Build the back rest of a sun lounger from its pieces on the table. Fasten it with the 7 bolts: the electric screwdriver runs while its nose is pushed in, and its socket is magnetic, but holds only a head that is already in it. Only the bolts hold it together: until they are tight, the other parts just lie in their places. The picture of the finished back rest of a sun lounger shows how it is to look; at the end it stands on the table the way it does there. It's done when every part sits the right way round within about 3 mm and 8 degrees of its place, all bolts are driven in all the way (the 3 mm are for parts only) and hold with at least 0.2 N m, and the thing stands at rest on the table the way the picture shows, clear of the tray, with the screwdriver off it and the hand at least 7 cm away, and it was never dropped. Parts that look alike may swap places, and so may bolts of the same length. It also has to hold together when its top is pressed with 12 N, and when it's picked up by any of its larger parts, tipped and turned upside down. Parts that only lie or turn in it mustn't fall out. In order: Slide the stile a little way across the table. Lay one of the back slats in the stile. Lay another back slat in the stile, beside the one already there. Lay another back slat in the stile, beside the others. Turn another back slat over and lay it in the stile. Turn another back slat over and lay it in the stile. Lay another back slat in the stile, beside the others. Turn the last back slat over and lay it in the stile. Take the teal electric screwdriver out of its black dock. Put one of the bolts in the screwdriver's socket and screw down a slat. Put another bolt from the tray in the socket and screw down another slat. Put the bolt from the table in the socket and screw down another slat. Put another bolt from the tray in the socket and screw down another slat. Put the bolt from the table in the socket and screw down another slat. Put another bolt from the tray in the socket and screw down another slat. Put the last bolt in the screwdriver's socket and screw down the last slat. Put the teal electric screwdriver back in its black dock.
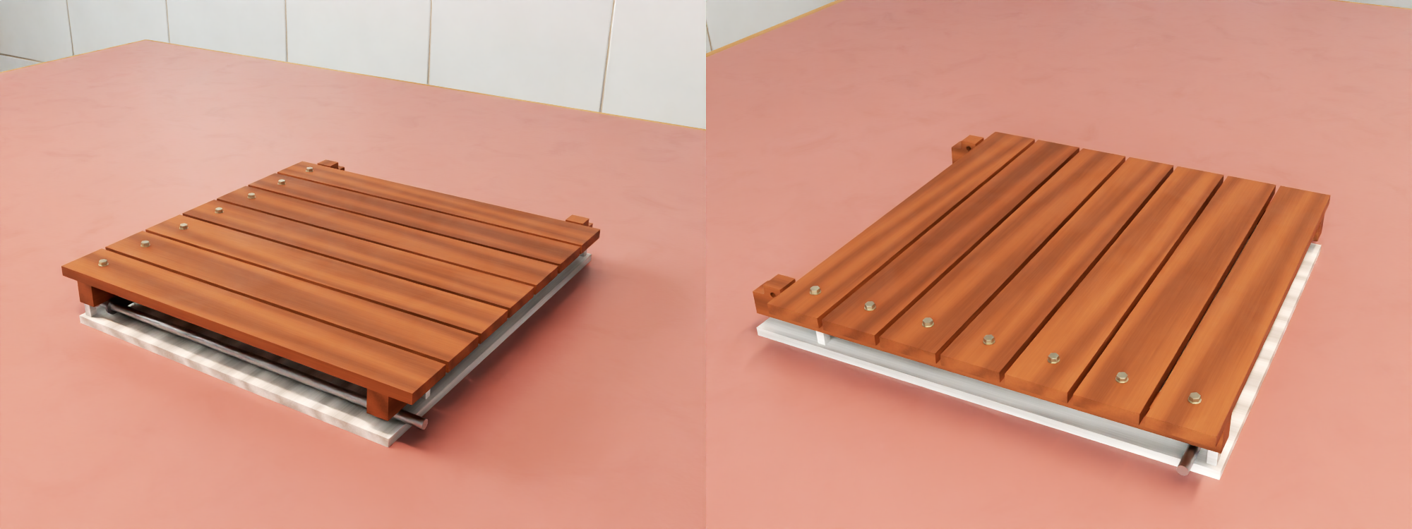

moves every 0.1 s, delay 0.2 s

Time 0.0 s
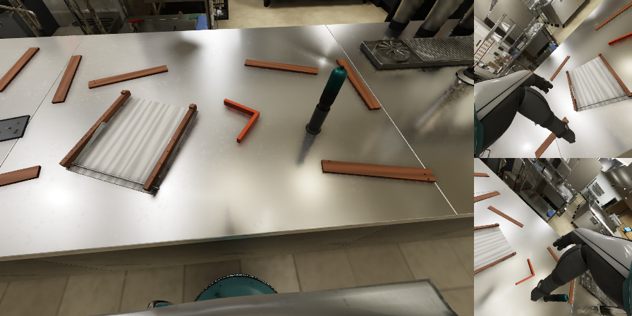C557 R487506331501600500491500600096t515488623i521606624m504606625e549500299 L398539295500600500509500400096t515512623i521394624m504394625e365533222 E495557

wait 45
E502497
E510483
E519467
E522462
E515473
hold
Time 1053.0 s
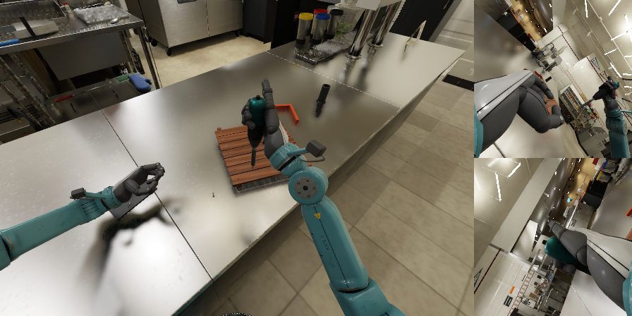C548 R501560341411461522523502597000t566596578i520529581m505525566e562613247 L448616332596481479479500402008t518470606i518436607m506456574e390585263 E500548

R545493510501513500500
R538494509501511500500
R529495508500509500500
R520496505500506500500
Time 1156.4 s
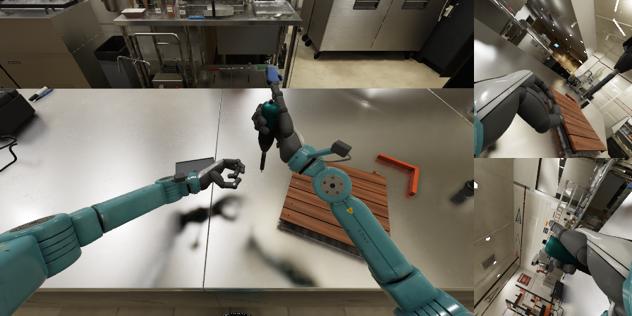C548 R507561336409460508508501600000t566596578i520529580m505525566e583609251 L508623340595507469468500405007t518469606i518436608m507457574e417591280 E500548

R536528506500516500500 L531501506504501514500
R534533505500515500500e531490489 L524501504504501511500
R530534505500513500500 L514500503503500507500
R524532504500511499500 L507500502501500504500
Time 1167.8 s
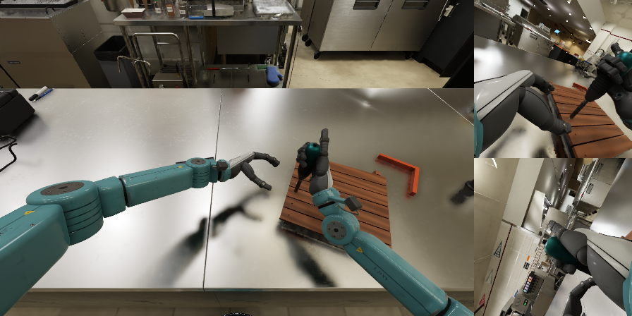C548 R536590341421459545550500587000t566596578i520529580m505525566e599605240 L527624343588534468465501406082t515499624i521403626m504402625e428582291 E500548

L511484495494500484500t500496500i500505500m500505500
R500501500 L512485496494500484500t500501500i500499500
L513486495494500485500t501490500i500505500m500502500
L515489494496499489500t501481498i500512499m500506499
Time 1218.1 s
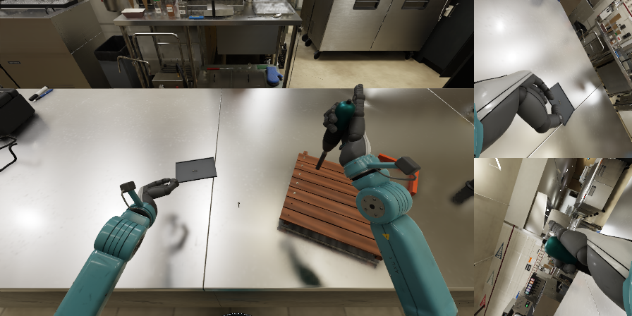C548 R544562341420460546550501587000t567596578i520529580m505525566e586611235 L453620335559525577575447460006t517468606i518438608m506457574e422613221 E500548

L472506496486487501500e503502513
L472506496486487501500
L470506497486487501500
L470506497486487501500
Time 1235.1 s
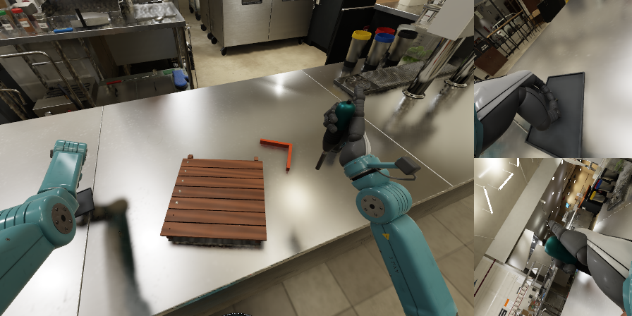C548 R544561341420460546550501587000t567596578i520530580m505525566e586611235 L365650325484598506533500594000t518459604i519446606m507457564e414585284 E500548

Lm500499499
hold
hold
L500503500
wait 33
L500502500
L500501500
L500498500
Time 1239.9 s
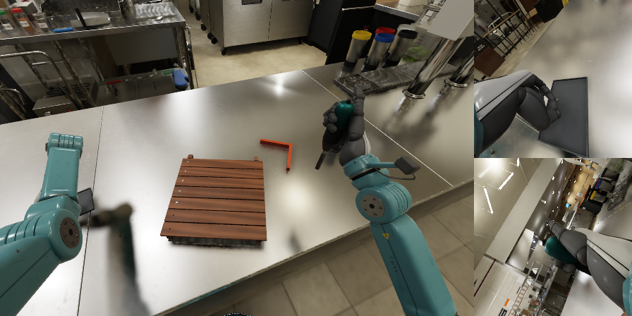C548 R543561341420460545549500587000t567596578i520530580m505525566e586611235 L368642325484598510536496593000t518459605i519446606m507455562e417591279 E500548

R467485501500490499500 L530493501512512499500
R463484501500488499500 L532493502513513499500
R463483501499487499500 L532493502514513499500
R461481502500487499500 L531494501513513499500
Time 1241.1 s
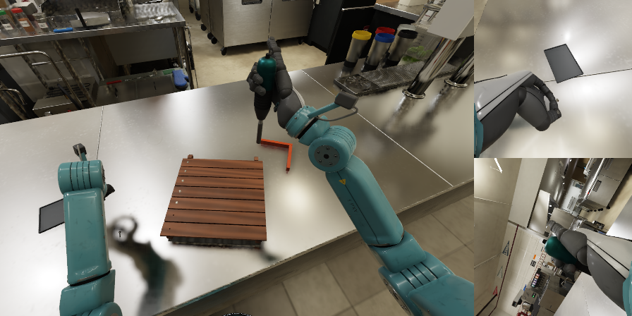C548 R501543341408460505505501600000t567596578i520530580m505526566e580602269 L404632329506579561573455551000t518459605i519446606m507455562e438613247 E500548

R484491500500495499500 L530494504513513499500e476500475
R491496499500497499500 L531494503513513498500e475498476
L531494503514513498500
R500499500 L531494504514514499500e493499480
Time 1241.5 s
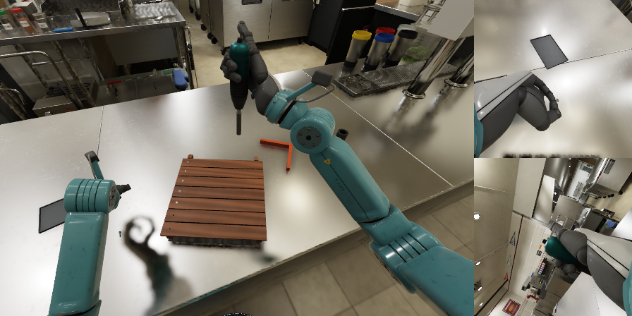C548 R489537341409460492491501600000t567596578i520529580m505526566e577596277 L418628331519565573580447527000t518459605i519446606m507455562e430615235 E500548

L531494504514513499500
L529494504513513499500
L527495505513513499500
L527495505513512499500e494498488
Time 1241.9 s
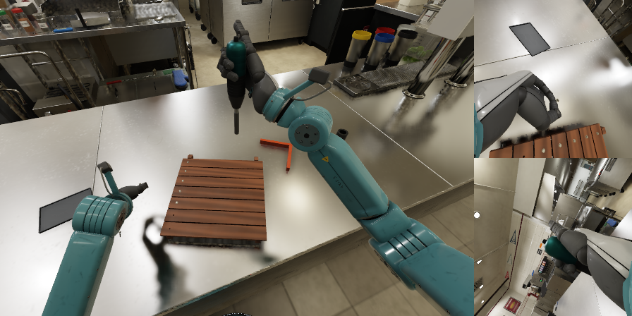C548 R488536341409461491489501599000t567596578i520529580m505526566e577595278 L433625333537548580582442497000t518459605i519446606m507455562e426614227 E500548

L529495503513512499500
L530495503514513499500
L531495503514513499500
L531495503514513499500
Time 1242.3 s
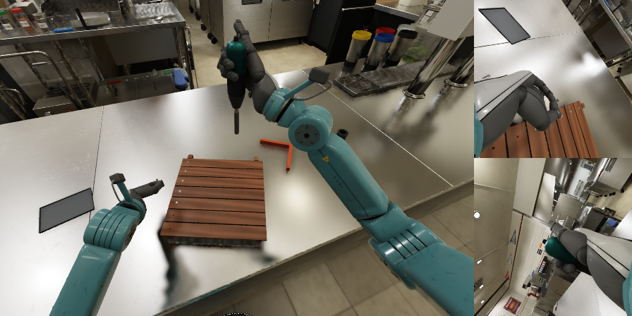C548 R488536341409461491489501599000t567596578i520529580m505526566e577595278 L444622335550534580579444475000t518459605i519446606m507455562e425614222 E500548

L529494504513512499500
L528493505513512499500t501495498e492499506
L530493506513513499500
L531494507513513499500
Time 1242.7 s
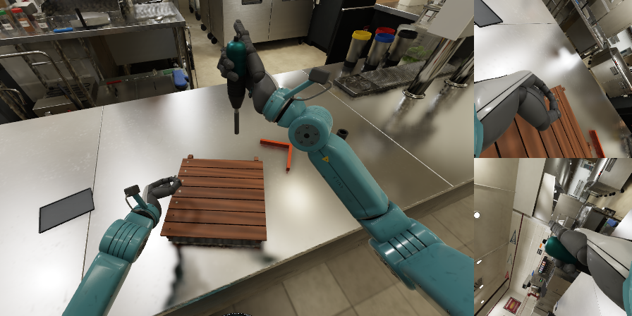C548 R488536341409461491490501599000t567596578i520529580m505526566e577595278 L460619336566516573570452447000t518459605i519446606m507455562e424613220 E500548

L531494506513513499500
L530493505513513499500
L528494505513513499500
L528495506513512499500
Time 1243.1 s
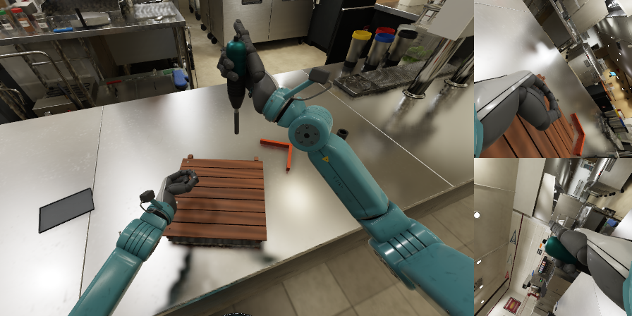C548 R488536341409461491490501599000t567596578i520529580m505526566e577595278 L473616339579502561558463427000t518459605i519446606m507455562e422613225 E500548

L530495507513512499500
L531494507513513499500
L531493507513513499500
L528494506513512500500
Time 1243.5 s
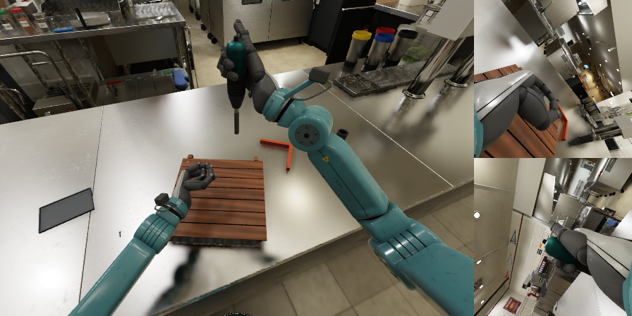C548 R488536341409461491490501599000t567596578i520529580m505526566e577595278 L486613341589490545542478412000t518459605i519446606m507455562e422613233 E500548

L525494504511511500500
L519496503508508500500
L512497502505505499500
L507498501503503500500
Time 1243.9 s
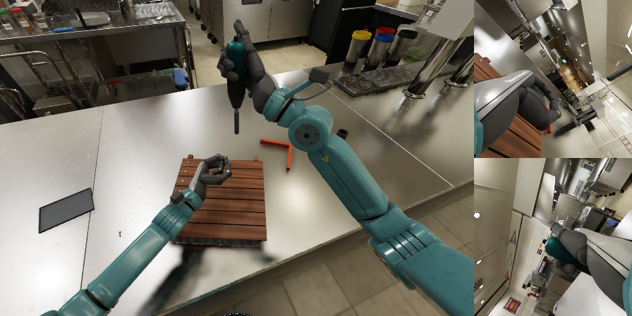C548 R488536341409461491490501599000t567596578i520529580m505526566e577595278 L499610342595483526526495404000t518459605i519446606m507455562e423612245 E500548

hold
hold
hold
hold
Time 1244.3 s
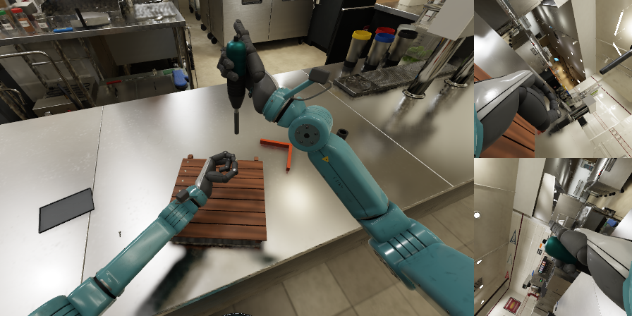C548 R488536341409461491490501599000t567596578i520529580m505526566e577595278 L502609343596481521521500402000t518459605i519446606m507455562e424611249 E500548

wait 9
B499502501
B497511508
B493525518
B489539527
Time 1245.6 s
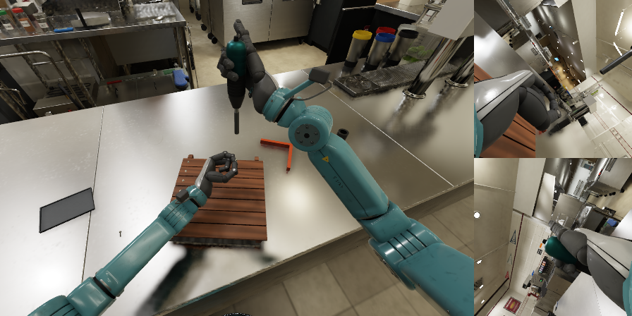C548 R488536341409460491490501599000t567596578i520529580m505526565e577595278 L502609343596482521521500402000t518459605i519446606m507455562e424611249 E500548

B485548534
B484551537
B485549535
B487542529
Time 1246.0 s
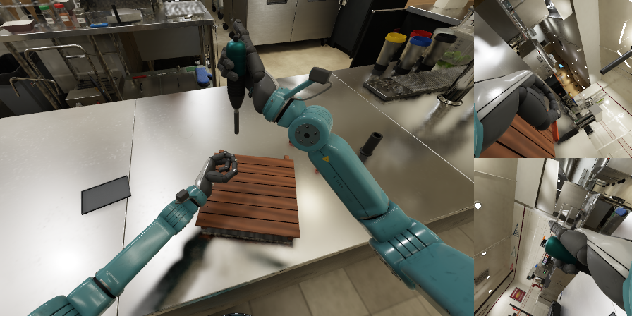C548 R488536341409461491489501599000t567596578i520529580m505526565e581595278 L502609343596481521521500402000t518459605i519447606m507455562e428611251 E500548

B491530521
B495515511
B498508506
B499515511
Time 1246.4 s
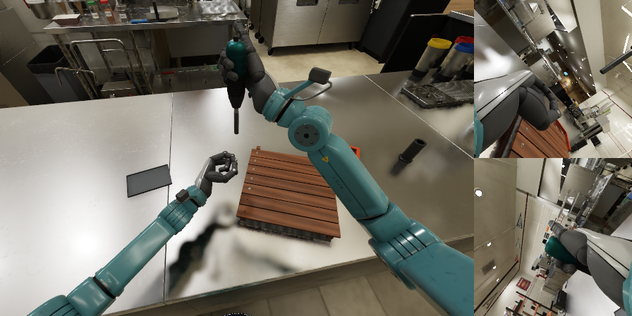C548 R488536341409461491490501599000t567596578i520529580m505526566e579595278 L502609343596481521521500402000t518459605i519447606m507455562e426611250 E500548

B498530520
L495500500500500499500 B495544529
B494553534
B494555536
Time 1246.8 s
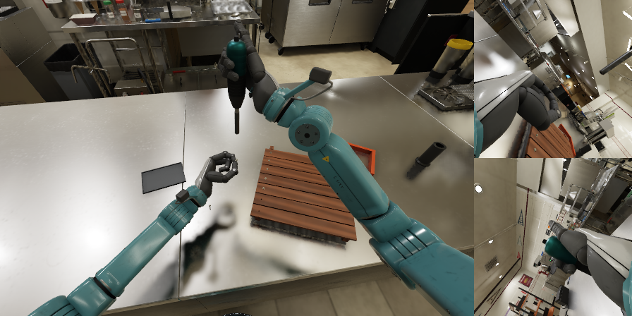C548 R488536341409460491489501599000t567596578i520529580m505526565e576595278 L502609343596482521521500402000t518459605i519447606m507455562e423611249 E500548

B494551533
B495541527
B497528519
B499513509
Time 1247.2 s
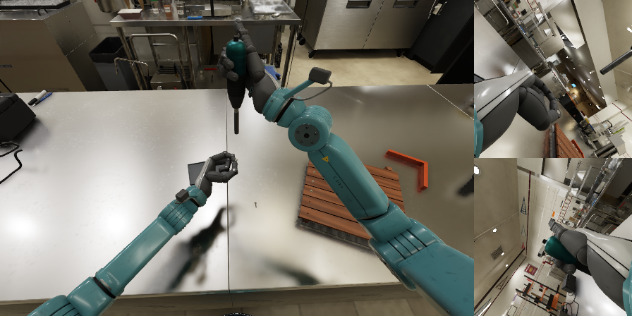C548 R488536341409461491489501599000t567596578i520529580m505526565e581595277 L502609343596481521521500402000t518459605i519447606m507455562e428611250 E500548

hold
hold
hold
hold
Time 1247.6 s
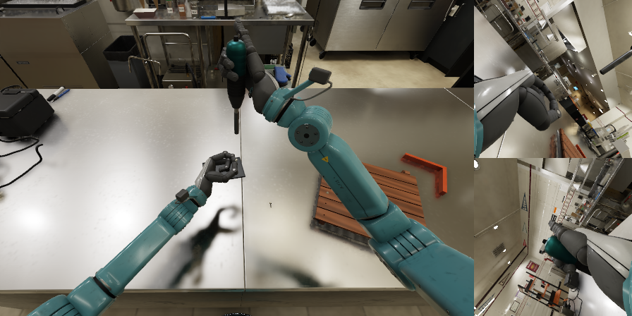C548 R488536341409460491490501599000t567596578i520529580m505526565e576595278 L502609343596481521521500402000t518459605i519447606m507455562e424611249 E500548

hold
Li501505497
hold
hold
Lt501494497i501506497
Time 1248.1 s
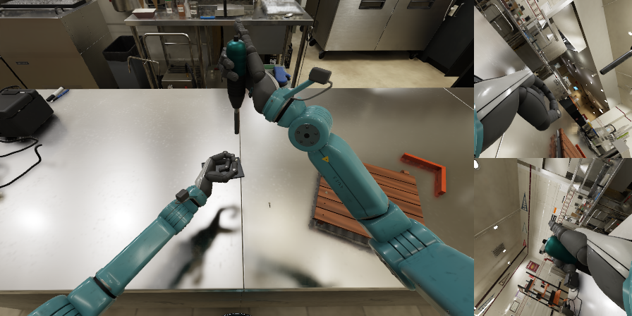C548 R488536341409461491490501599000t567596578i520529580m505526565e577595278 L502609343596481521521500402000t518459605i519447606m507455562e424611249 E500548

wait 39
R500500500
R500503499500499499500 L500500500500502500500
R500509499500498499500 L500500500500505500500
R499516499500496500500 L500500501500507500500
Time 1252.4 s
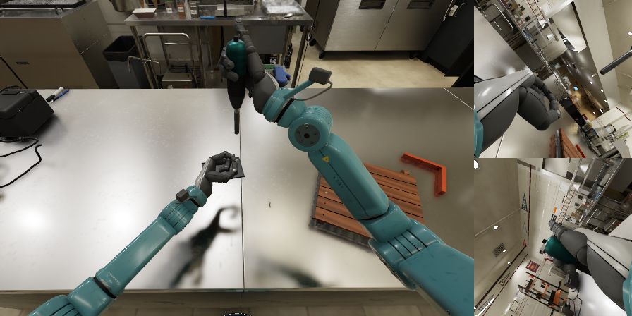C548 R488537341409461491489501599000t567596578i520529580m505526565e577595278 L502609343596481520521500402000t518459605i519447607m507455562e424611249 E500548

R498521498501495500500 L500500501500508500500
R500523499500496499500e542453521 L500500500500506501500
R503525501500497499500e535449521 L499501500500504501500
R503524502500496499500
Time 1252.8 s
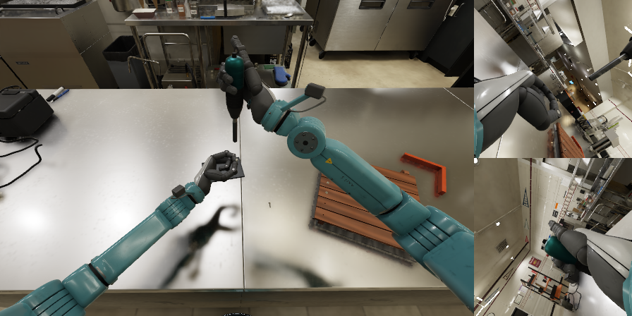C548 R487544340409460485484500599000t567596578i520529580m505526565e586589281 L502609343598481511511500401000t518459605i519447607m507455562e420608255 E500548

R501523501500495499500 L499500500500501500500
R500519500500496499500
R499514499
R499508499500499499500
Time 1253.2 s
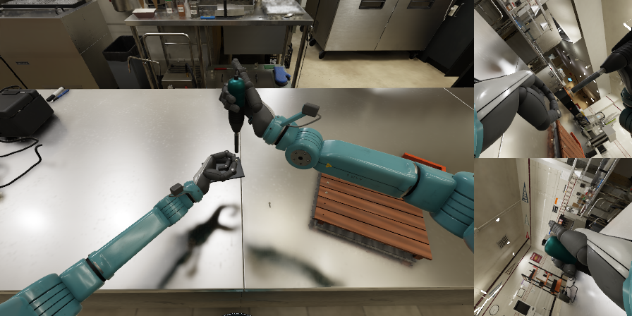C548 R488554340410460480478501598000t566596578i520529580m505526565e596573288 L502609343598482508508500400000t518459605i519447607m507455562e418607257 E500548

R499505499500499499500
hold
hold
R500499500
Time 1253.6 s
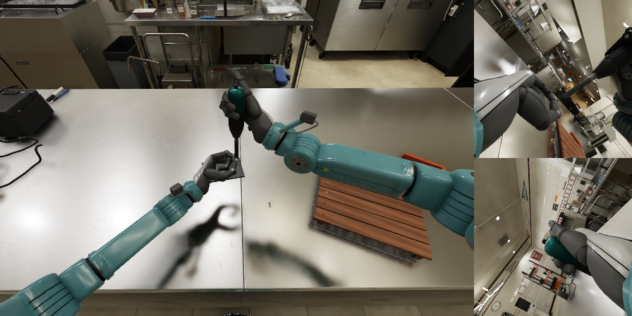C548 R488558340411461479476501597000t566596578i520529580m505526565e596572288 L502609343598482508508500400000t518459605i519447607m507455562e418607257 E500548

hold
hold
hold
hold
hold
hold
hold
hold
hold
hold
hold
hold
hold
hold
hold
hold
hold
hold
hold
hold
hold
hold
hold
hold
hold
hold
hold
hold
hold
hold
hold
hold
hold
hold
hold
hold
hold
hold
hold
hold
hold
hold
hold
hold
hold
hold
hold
hold
hold
hold
hold
hold
hold
hold
hold
hold
hold
hold
hold
hold
hold
hold
hold
hold
hold
hold
hold
hold
hold
hold
hold
Lt501493496
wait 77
R500500500500501500500 L501500500500499500500
R499501501500502500500 L501500499500498500500
R499503501501503499500 L500499499500497500500
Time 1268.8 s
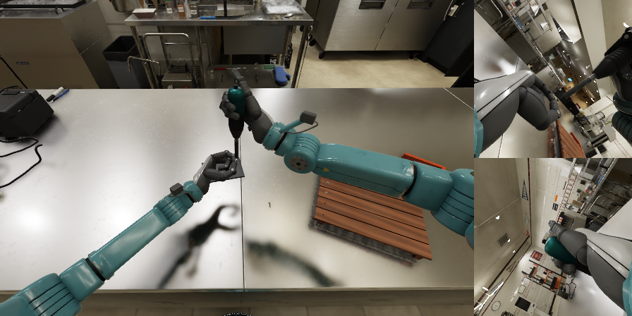C548 R488558340411461479477501597000t566596578i520529580m505526565e596572288 L502609343598482508508500400000t518459605i519447607m507455562e418607257 E500548

R499503501501503499500
R499504501 L500499500500499500500
R499502500
R499501500
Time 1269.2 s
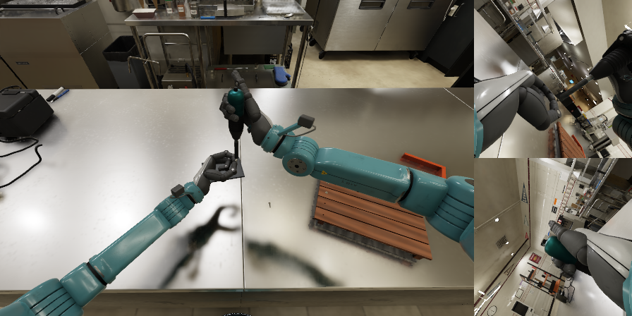C548 R488560341410461482480501598000t566596578i520529580m505526565e595575287 L502609343598482511511500401000t518459605i519447607m507455562e419608255 E500548

hold
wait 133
R500498500
R500497500
R500495500
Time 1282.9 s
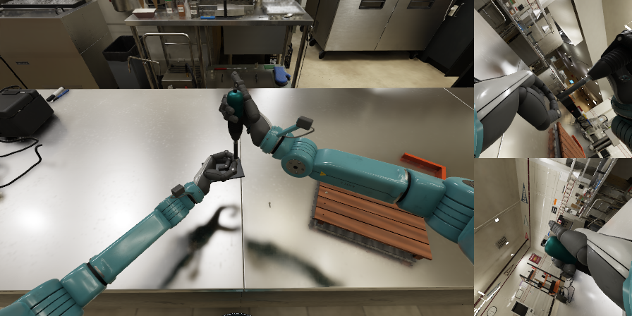C548 R487560341410461482480501598000t566596578i520529580m505526565e594575287 L502609343598482511512500401000t518459605i519447607m507455562e419608255 E500548

R500494500
R500495500
R500497500
R500498500
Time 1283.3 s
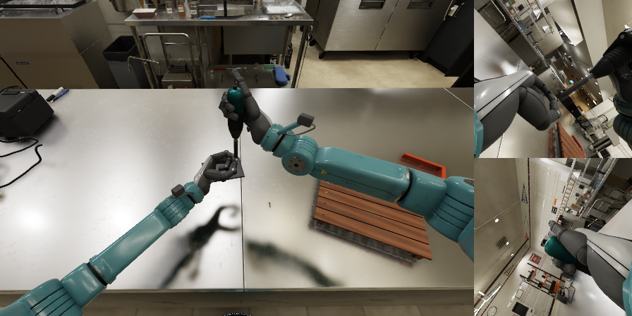C548 R487558341410460482480501598000t566596578i520529580m505526565e594575287 L502609343598482511512500401000t518459605i519447607m507455562e419608255 E500548

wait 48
Li501505497
hold
hold
hold
hold
hold
hold
hold
hold
hold
hold
hold
hold
R500500499
hold
R500501499
